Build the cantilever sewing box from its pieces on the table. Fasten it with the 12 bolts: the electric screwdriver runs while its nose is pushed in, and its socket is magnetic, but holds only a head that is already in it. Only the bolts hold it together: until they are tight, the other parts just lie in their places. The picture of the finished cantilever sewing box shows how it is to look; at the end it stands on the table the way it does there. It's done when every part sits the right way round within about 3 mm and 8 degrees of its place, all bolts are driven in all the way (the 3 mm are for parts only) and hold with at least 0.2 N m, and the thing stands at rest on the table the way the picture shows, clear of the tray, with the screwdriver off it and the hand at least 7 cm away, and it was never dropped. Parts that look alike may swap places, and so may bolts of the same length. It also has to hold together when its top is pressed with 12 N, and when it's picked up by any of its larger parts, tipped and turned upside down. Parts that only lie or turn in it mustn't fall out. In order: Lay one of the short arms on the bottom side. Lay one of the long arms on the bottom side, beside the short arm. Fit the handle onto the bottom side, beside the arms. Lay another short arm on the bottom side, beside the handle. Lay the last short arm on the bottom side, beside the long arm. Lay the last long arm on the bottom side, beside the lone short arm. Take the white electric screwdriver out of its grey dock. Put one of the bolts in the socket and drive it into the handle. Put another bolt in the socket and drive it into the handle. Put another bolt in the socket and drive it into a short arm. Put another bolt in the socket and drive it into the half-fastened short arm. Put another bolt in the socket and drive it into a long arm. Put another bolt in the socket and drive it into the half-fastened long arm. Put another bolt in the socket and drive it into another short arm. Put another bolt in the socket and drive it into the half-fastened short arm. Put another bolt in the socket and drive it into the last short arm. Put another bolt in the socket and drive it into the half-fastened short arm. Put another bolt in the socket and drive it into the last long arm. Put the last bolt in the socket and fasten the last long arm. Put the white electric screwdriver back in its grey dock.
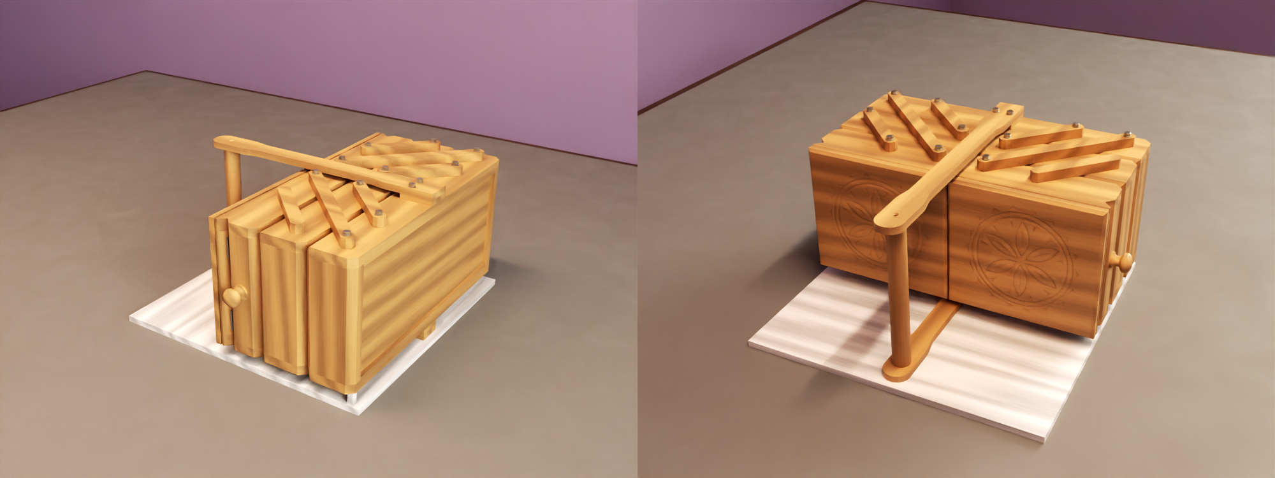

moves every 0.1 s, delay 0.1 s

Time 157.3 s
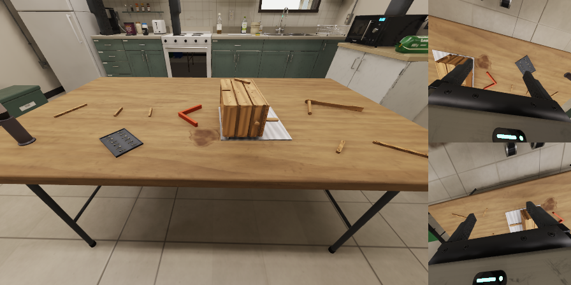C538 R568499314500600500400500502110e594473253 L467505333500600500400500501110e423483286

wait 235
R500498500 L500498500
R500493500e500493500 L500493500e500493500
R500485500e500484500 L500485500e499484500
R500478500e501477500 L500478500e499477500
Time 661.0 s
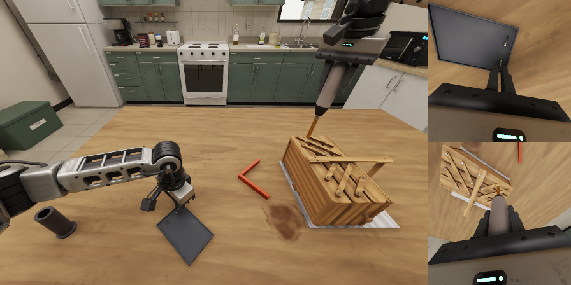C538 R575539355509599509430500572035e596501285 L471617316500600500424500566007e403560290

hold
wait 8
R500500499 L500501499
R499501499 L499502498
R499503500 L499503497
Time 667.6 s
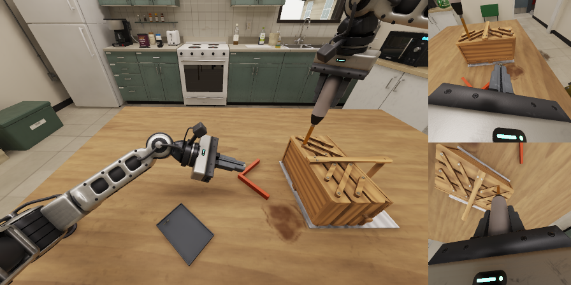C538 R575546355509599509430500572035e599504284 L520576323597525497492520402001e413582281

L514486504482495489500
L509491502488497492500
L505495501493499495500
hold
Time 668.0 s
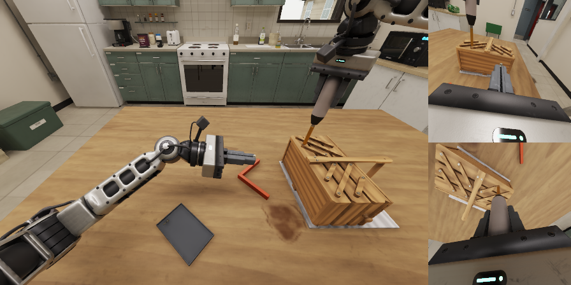C538 R575546355509599509430500572035e599504284 L525571324599512499499501400001e417585280

hold
R501504501 L501500500500500500500
hold
R500505500
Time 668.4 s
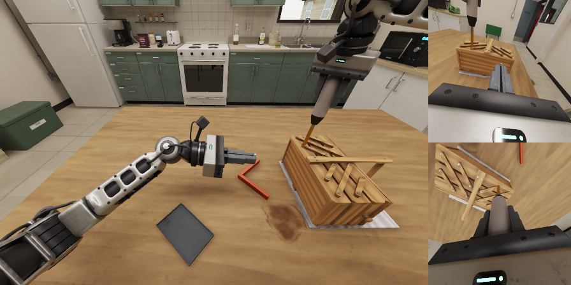C538 R575546355509599509430500572035e599504284 L525571324599511499499500400001e417585280

hold
hold
hold
hold
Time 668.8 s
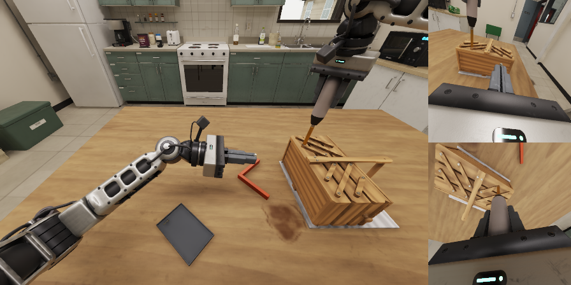C538 R575547355509599509430500572035e599504284 L525571324599511499499500400001e417585280

hold
hold
hold
R501505500
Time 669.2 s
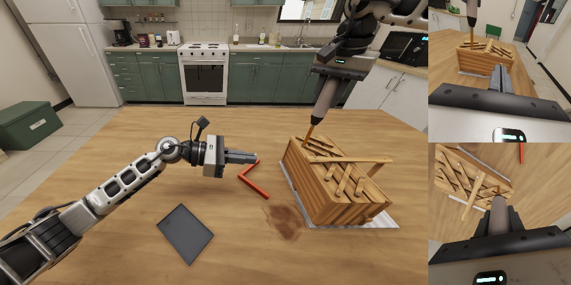C538 R575547355509599509430500572035e599504284 L525571324599511499499500400001e417585280

hold
hold
hold
hold
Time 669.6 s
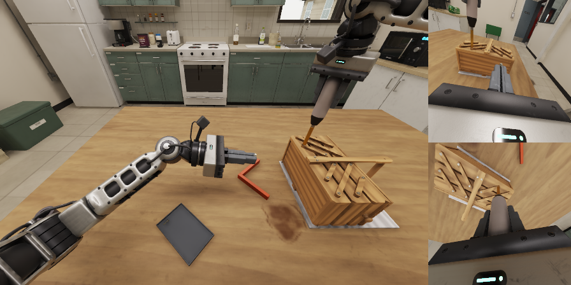C538 R575547355509599509430500572035e599504284 L525571324599511499499500400001e417585280

hold
hold
hold
R500505500
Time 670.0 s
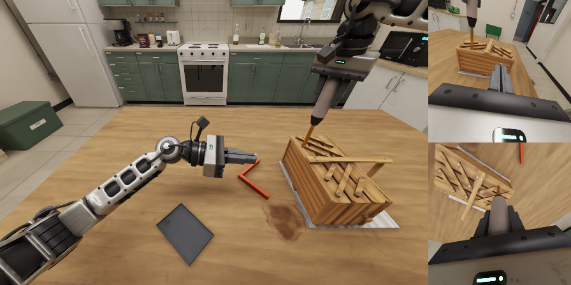C538 R575547355509599509430500572035e599504284 L525571324599511499499500400001e417585280

hold
hold
hold
hold
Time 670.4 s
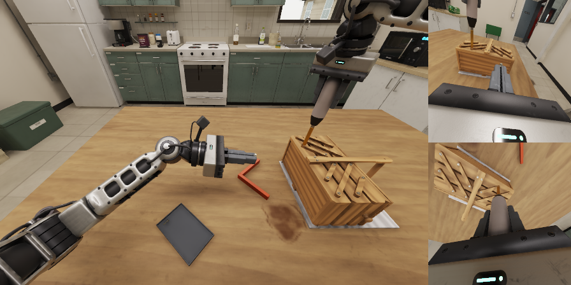C538 R575547355509599509430500572035e599504284 L525571324599511499499500400001e417585280

hold
hold
hold
hold
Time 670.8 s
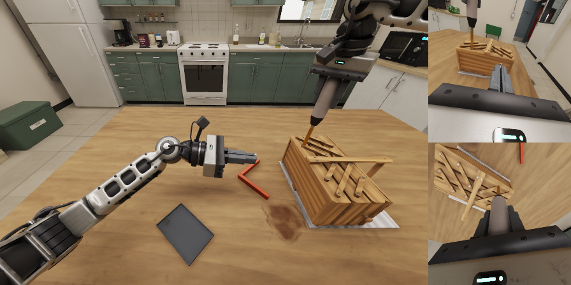C538 R575547355509599509430500572035e599504284 L525571324599511499499500400001e417585280

hold
hold
hold
hold
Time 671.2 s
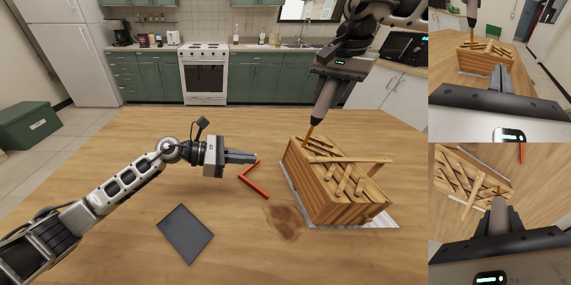C538 R575547355509599509430500572035e599504284 L525571324599511499499500400001e417585280

hold
hold
hold
hold
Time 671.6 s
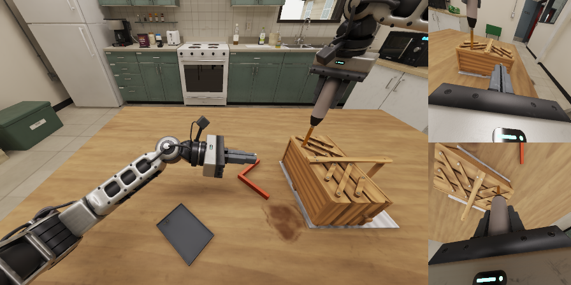C538 R575547355509599509430500572035e599504284 L525571324599511499499500400001e417585280

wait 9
R500502500
R500500500
R500497500
R500494500
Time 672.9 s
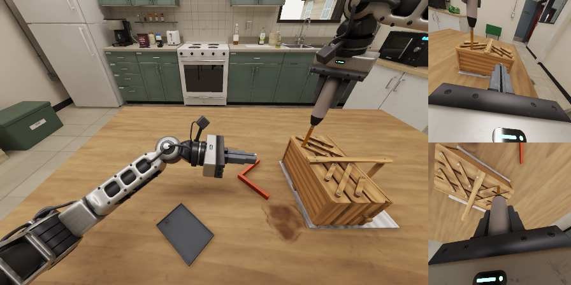C538 R575547355509599509430500572035e599504284 L525571324599511499499500400001e417585280

R497489498
R493481495
R485477491
R478476488
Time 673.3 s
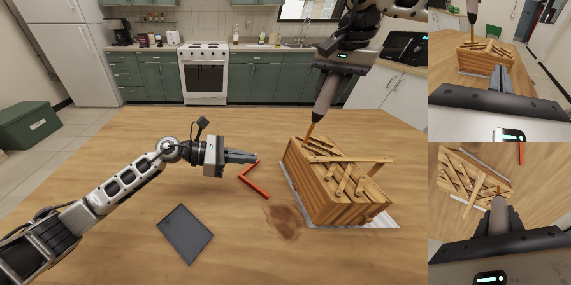C538 R573542353509599509430500572035e597501284 L525571324599511499499500400001e417585280

R469476483
R463477479
R459482477e489484497
R457487475
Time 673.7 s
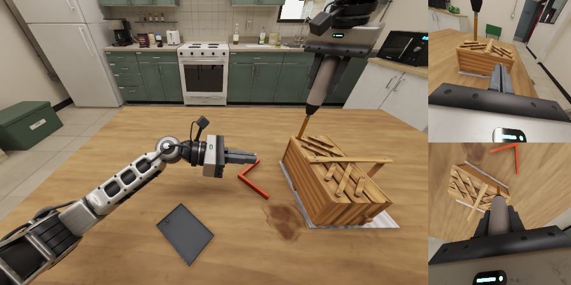C538 R560532346509599509430500572035e594495283 L525571324599511499499500400001e417585280

R455491474
R455494474
R456495475
R459496476
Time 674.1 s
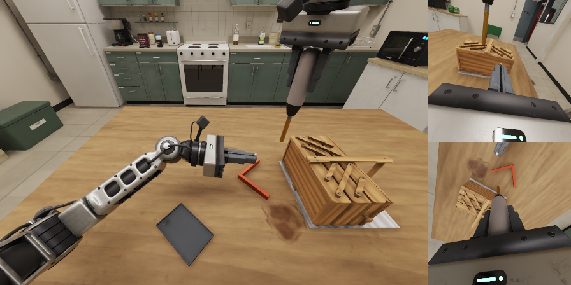C538 R538529333509599509430500572035e588490283 L525571324599511499499500400001e417585280

R465496480e484489501
R473497484
R483497490
R491498495
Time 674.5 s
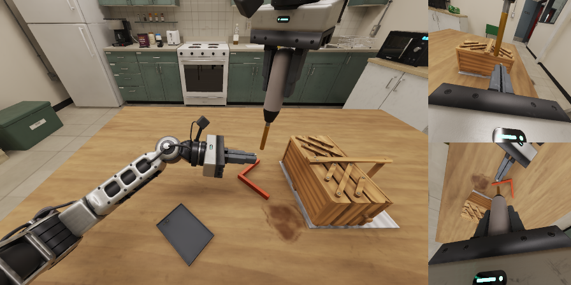C538 R527528327509599509430500572035e582487284 L525571324599511499499500400001e417585280

R496499498
R499499499
hold
hold
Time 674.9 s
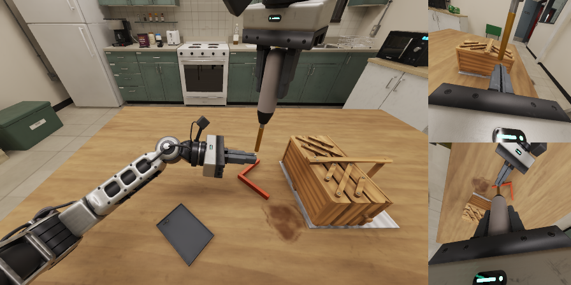C538 R526528326509599509430500572035e581487284 L525571324599511499499500400001e417585280

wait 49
L500498501
L501497502
L502496503
L502495502
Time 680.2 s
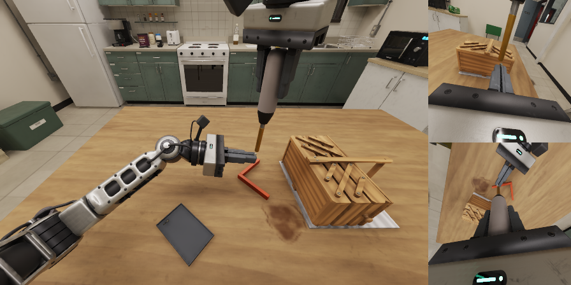C538 R526528326509599509430500572035e581487284 L525570325599511499499500400001e418584281

L501494501
L500494500
L499493500
L500492500
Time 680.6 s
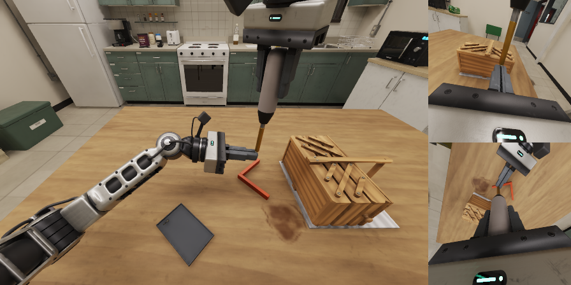C538 R526528326509599509430500572035e581487284 L525568325599512499499500400001e418583282

L500492500
hold
L500495500
L500497500
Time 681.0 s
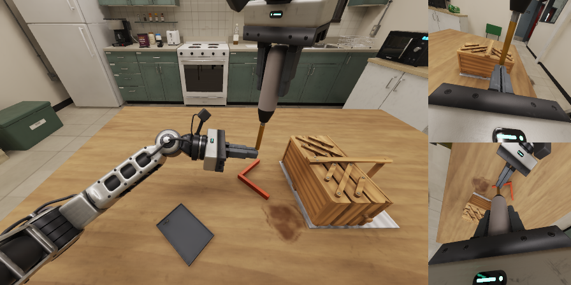C538 R526527326509599509430500572035e581487284 L525567325599512499499500400001e418583283

L500498500
L500500500
L500501500
hold
